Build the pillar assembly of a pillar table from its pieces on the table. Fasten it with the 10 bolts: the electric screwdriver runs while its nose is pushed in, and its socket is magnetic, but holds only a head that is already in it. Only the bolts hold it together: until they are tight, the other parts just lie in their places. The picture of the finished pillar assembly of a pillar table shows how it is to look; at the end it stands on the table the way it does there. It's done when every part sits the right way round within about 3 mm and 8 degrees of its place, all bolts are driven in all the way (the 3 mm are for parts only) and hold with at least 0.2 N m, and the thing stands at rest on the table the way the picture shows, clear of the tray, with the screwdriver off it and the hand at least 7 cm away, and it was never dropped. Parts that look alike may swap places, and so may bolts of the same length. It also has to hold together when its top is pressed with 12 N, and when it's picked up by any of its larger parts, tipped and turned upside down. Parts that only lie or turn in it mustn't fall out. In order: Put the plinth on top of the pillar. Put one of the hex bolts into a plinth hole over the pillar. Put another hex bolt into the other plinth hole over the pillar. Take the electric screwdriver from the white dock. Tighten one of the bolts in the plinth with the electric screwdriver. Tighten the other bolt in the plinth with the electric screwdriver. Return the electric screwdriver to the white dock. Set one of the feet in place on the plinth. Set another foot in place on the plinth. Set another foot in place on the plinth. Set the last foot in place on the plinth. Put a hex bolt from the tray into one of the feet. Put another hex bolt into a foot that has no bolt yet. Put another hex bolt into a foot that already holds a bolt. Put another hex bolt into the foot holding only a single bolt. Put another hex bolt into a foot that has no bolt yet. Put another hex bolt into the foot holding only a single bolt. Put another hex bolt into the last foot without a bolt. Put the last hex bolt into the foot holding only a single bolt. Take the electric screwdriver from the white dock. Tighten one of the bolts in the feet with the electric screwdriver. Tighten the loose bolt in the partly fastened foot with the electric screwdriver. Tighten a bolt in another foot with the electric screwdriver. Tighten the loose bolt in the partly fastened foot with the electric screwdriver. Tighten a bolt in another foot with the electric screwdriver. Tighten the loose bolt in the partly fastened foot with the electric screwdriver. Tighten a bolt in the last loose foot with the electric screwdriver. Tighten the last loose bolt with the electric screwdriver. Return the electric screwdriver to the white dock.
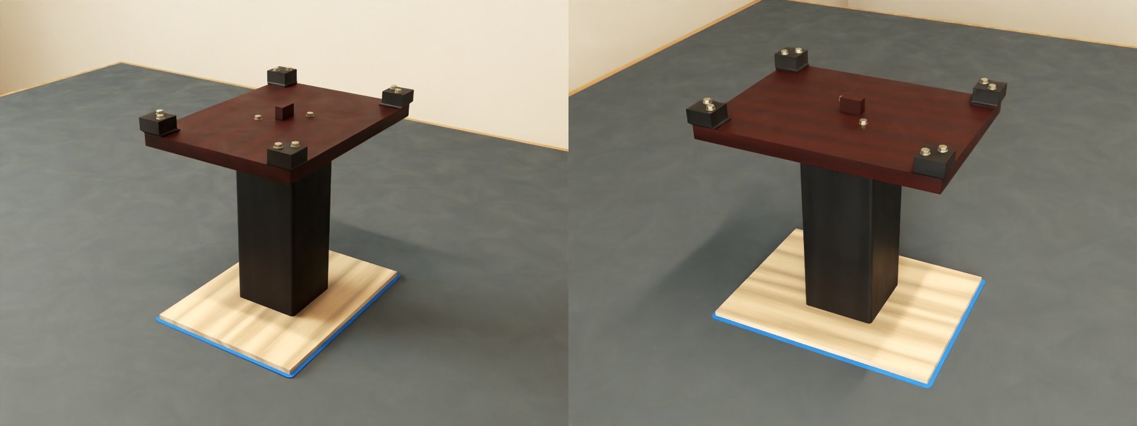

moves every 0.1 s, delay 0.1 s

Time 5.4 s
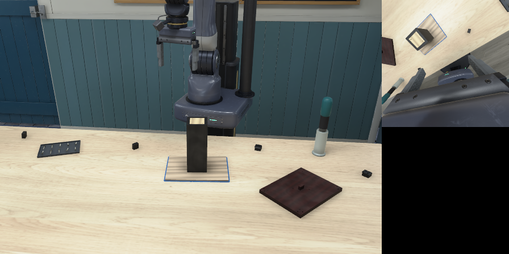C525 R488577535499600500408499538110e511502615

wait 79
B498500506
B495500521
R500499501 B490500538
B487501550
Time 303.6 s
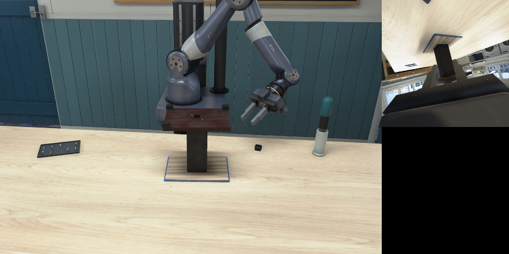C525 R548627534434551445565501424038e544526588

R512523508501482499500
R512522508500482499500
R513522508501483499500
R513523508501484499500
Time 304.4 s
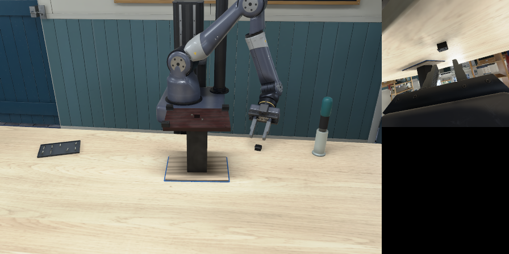C525 R559646541468554422592501462038e554534594

R500505500500499500500
R500502500500499500500
R499500500
hold
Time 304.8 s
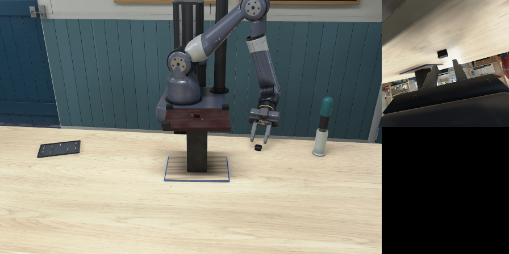C525 R560650541470554421594500465038e556536594

hold
hold
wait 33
R500503500500501499500
R500509501500503499500
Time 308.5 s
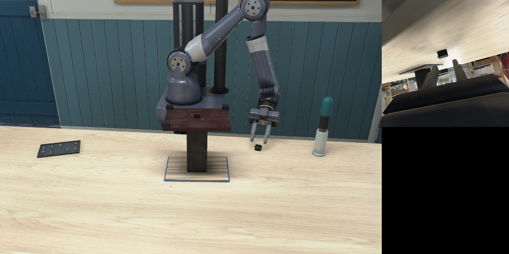C525 R560650541470554421594500465038e556536593

R499512501500503499500
R499511501
R499508501500501500500
R500506500
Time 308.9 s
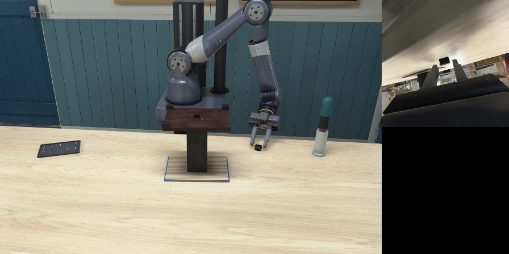C525 R560655541468554422592499462038e559540593

hold
hold
R499500501500500500462
hold
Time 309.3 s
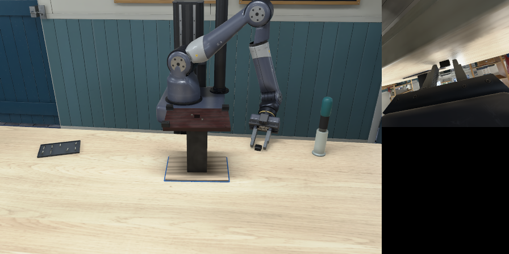C525 R560656541468554422592499461038e560541592

hold
R499499500
hold
hold
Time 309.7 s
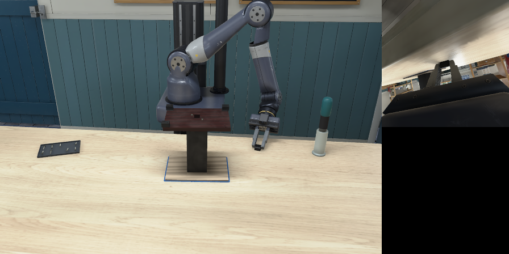C525 R560656541468554422592500461024e560541592

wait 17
R499499500
R499498500
R499496499502500499500
R499495499504500498500
R500495500506500497500
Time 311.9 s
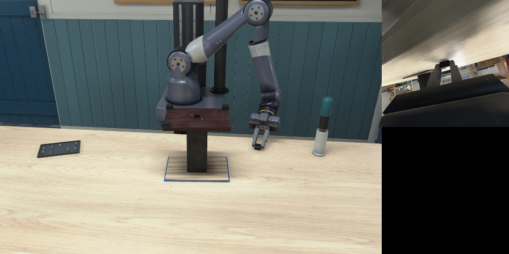C525 R560655541468556424592500461024e559540592

R500496501510499496500
R500497500514499495500
R500499499516500493500
R499500499517500493500
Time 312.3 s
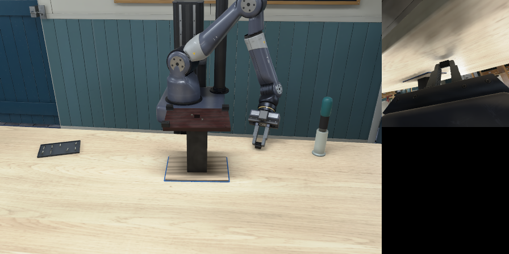C525 R560653541473570434593500462024e552533590

R499500500518500493500
R499500501518500492500
R499500501517499492500
R499500501518499493500
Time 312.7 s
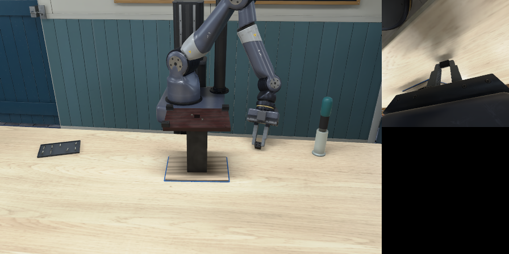C525 R560654541482588456593500462024e542525585

R500500500518500493500
R500500500517500493500
R500499500517499492500
R499499501518499492500
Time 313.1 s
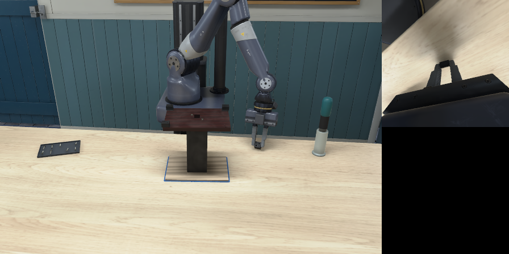C525 R560654541492598480593500463024e534522579

R500499501518499493500
R500500502518499493500
R500500502518500492500
R501499501518500492500
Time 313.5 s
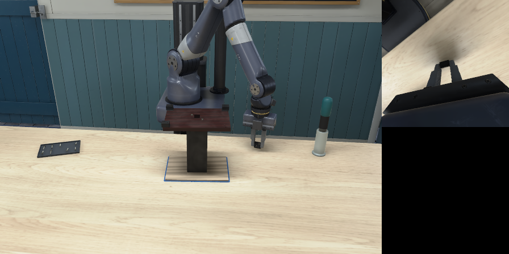C525 R560654541502600507593501464024e528523572

R501499501518499492500
R501499501517499492500
R500499501517499493500
R499500500515500494500
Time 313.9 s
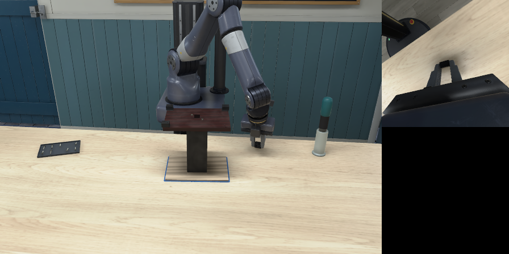C525 R560654542513593533593500464023e525528563

R499501500513500494500
R499502501509500496500
R500504501505500498500
R500503501503500499500
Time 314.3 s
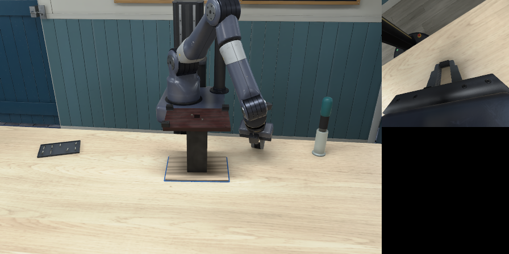C525 R560655541519585549593499464023e524535555

R500502500
hold
R499500501
hold
hold
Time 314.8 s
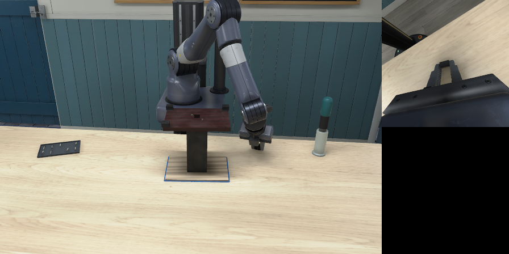C525 R560656541520584551593499464023e524537553

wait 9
R499499501499500500515
hold
hold
hold
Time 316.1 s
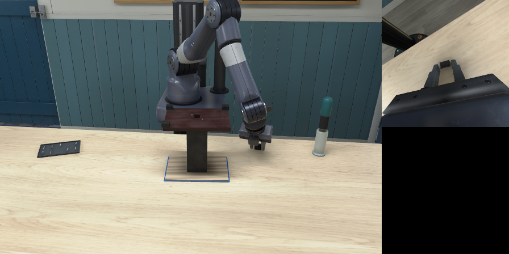C525 R560656542520584550593499464036e524536554

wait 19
R500499500
R500498500497500501500
R500498501494500503500
R499497502490500504500
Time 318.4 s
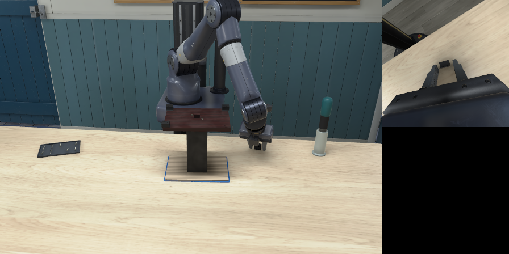C525 R560656541519585548593499464038e524536554

R499497502487500505500
R499498502484500506500
R499499502483500507500
R500499502483500507500
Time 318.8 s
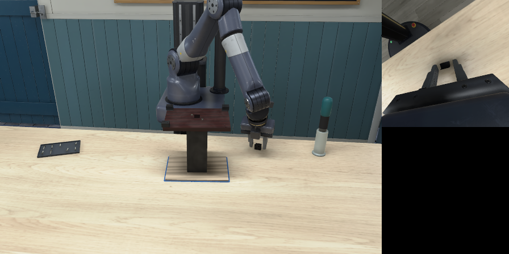C525 R560655542513594532593499464038e526529562

R500500501483500507500
R499500501483500507500
R499500502483500507500
R499500502483500507500
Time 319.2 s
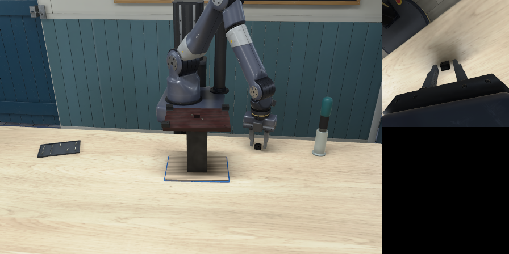C525 R561655542502600506593500464038e529524571

R499500502483500507500
R499500501483500507500
R499500501483500507500
R499500500484500506500
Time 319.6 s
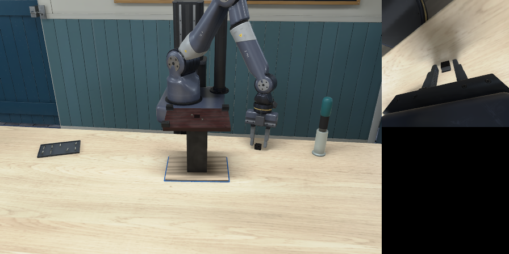C525 R561655543492598480594501465038e534523579

R499499501483500506500
R499499500482501507500
R499499499483501507500
R499500499484500506500
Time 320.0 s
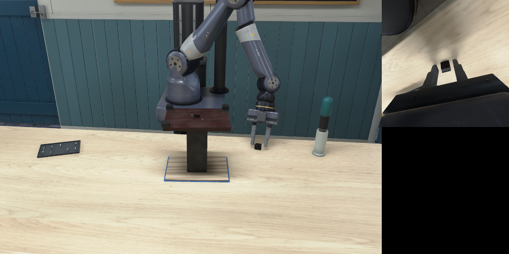C525 R561655543483588457593501465038e542525585

R498501500484500506500
R498501500486500505500
R500501500490500504500
R500502500494500502500
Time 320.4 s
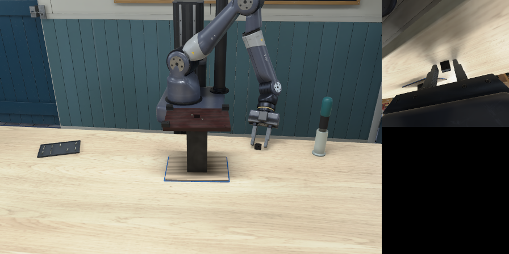C525 R561655543476574438593500464038e550531589

R499502500
hold
hold
R499500501500500500462
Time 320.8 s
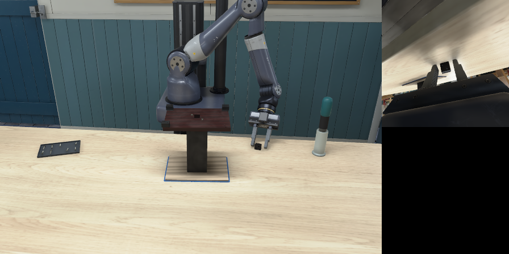C525 R561656543475571434594500465038e553533590

hold
hold
hold
hold
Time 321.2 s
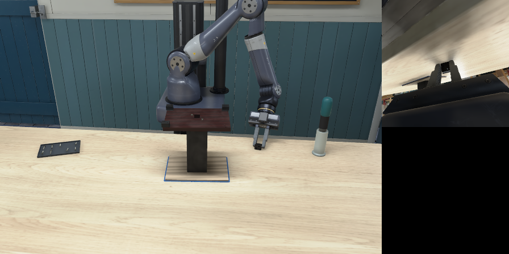C525 R561656543475571434594500465022e553534590

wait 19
R499498500
R499496500
R499492499
R498487499501501499500
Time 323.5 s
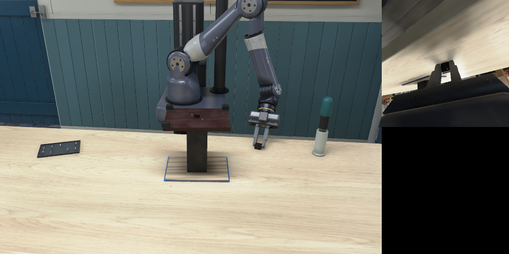C525 R561656543475571434594500465022e553533590

R497482498502502498500
R496478495503503495500
R494476491505505492500
R490476487507507490500
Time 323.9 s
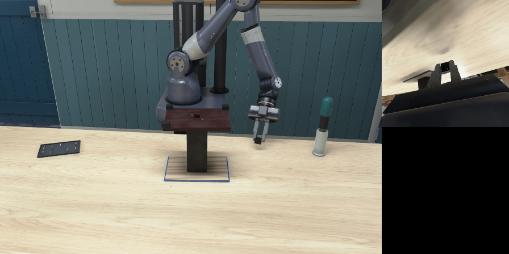C525 R560648542476573437592498462022e546526591

R488477484508509488500
R489477482508509487500
R490476482508509487500
R490475482508509487500
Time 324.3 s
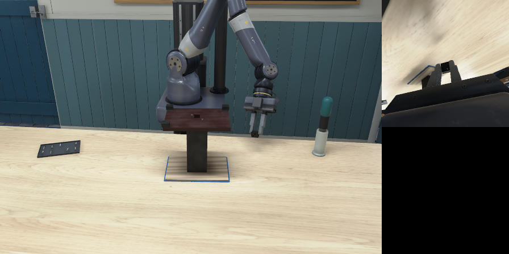C525 R556638535482584448586487450022e529516589

R489474481508509486500
R489475482509509487500
R490475482509509487500
R490475483508509487500
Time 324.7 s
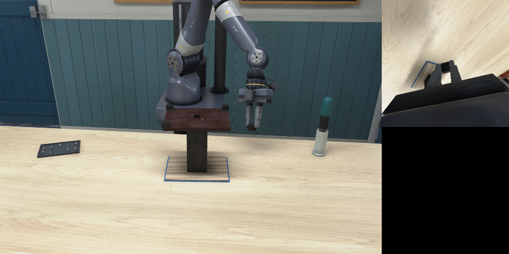C525 R551627526494592462574478436022e515509589

R488474484508509487500
R487474485509509486500
R487476485509509487500
R488478485508509487500
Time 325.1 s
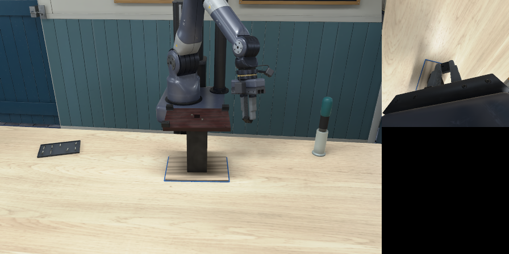C525 R546616519509596474559474424022e505507590

R488479484508509487500
R488480483509509486500
R489483483509509487500
R489486484509509487500
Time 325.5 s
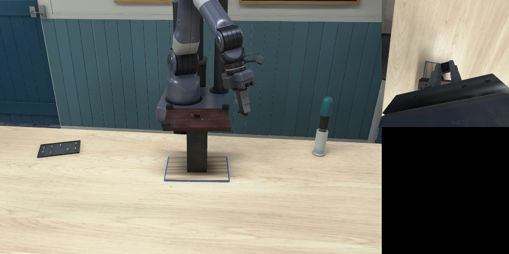C525 R541607512525596485543475413022e499506588

R489490484508509487500
R488494483508509487500
R488496483508509487500
R488497483508509486500
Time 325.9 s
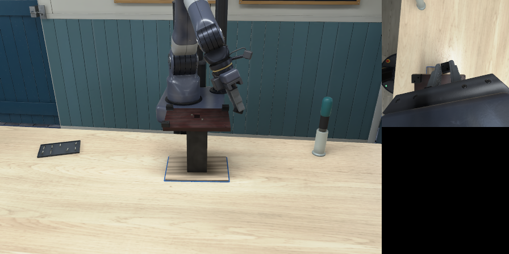C525 R536602504542590492525480405022e496509581

R488498483509509487500
R488499483509509487500
R489500484508509487500
R489502486507508488500
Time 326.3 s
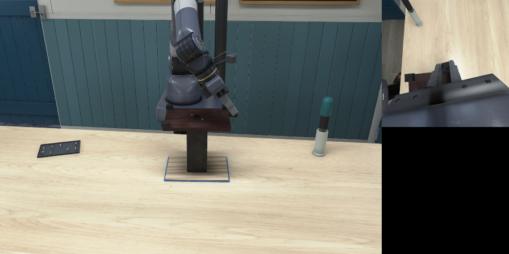C525 R531602497559581497509490401022e491513572

R491504490505506491500
R494507493504504494500
R497508496502503497500
R499506499501501499500
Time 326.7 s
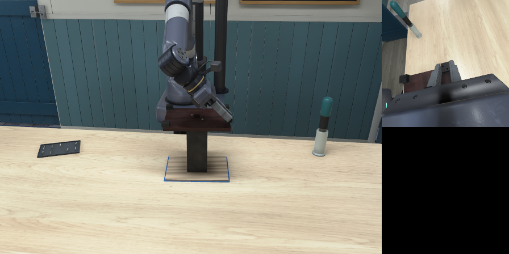C525 R527604492569572498498498400022e487517565

R500503501
hold
hold
hold
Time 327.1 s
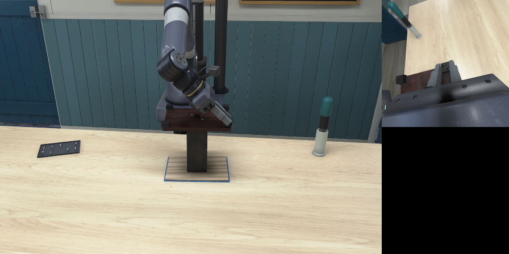C525 R527606491570571498497499400022e487518563

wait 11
R500500500
R500502500
R499503501
R499502501
R499502501
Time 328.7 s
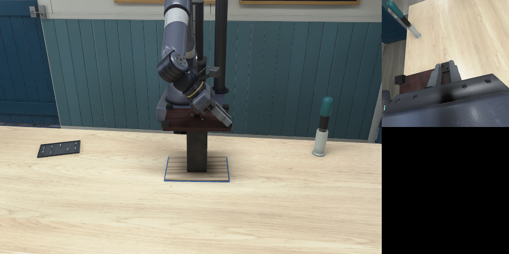C525 R527607491570571498497499400022e487518563

R500503501
hold
hold
hold
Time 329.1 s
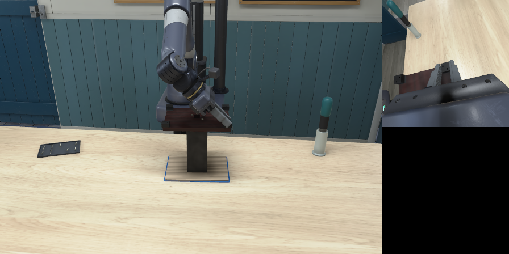C525 R527607491570571498497499400022e487519563

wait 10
R499502500
R499501500
R499501500500500500515
R499501500500500500514
R499500501
hold
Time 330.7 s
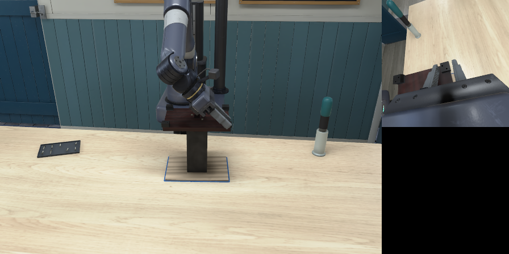C525 R527608491570571498497500400036e487519562

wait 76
R499498501
R498495501
R498491501
R497486501
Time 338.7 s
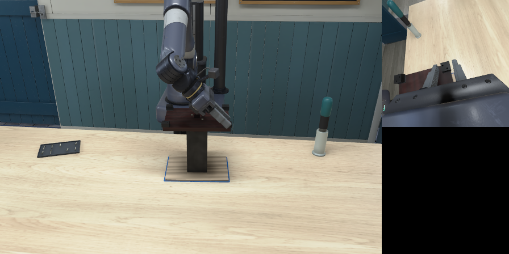C525 R527607491570571498497500400036e487518563

R493483502500501501500
R487483504502502502500
R479486508505503505478
R470491511507505508500
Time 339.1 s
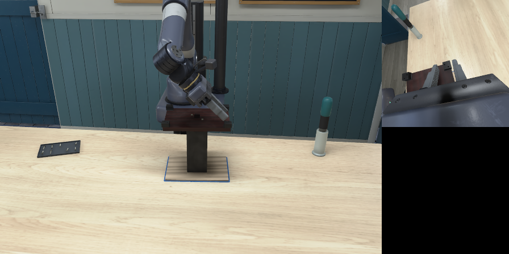C525 R523600492569572498496501400036e486516566

R464496513508507509500
R461499513510508510500
R458501513511508512500
R457501515511508512500
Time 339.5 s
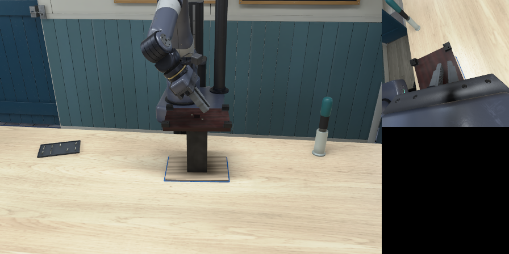C525 R508598497559581501485512402014e483513571

R458501516511508512500
R459502516511508512500
R460504515511508512500
R459509514511508513500
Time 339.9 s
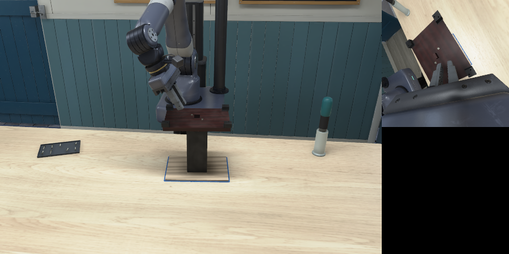C525 R490599503544589508469523408014e480512574

R459513513511508513500
R458516513511508512500
R457518514511508512500
R459519515510508512500
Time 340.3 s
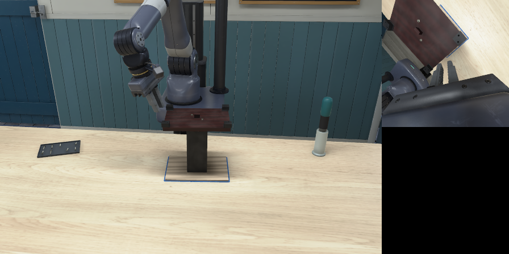C525 R471604509528594519453531417014e476514572

R459521516511508512500
R458521515511508512500
R458520514510508512500
R458521514511509513500
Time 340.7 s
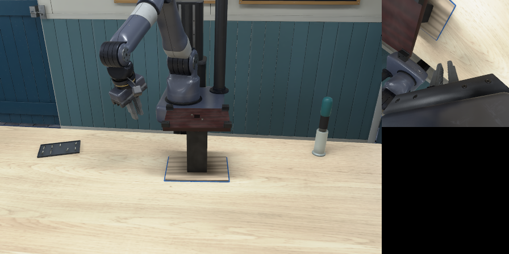C525 R453613515515594531437534430014e470518567

R458522514511509513500
R457523514511508512500
R458522515511508512500
R459521515511508512500
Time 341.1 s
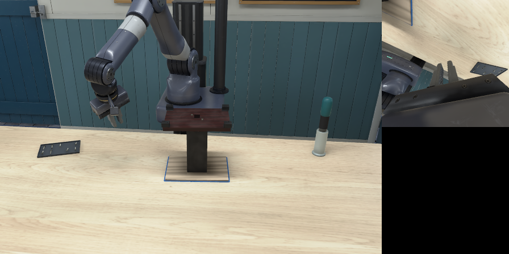C525 R434622521503589545423531445014e462526560

R459520515510508512500
R458521515510508513500
R458521516511508512500
R457522517511508512500
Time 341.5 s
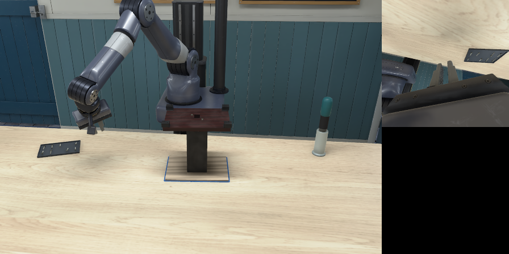C525 R416631527494580559411523460014e453536553

R457522516511508512500
R457521515511508512500
R459521514510508512500
R464521512509507511500
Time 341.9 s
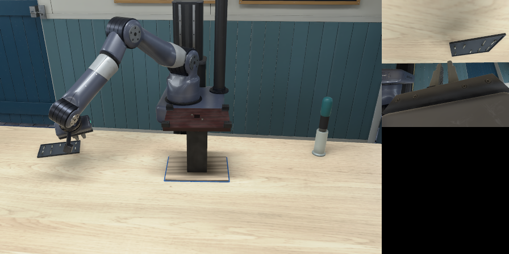C525 R396641534490568573404512475014e442553548

R472520509508505509500
R480518507506504507500
R487513505503502504500
R495507503
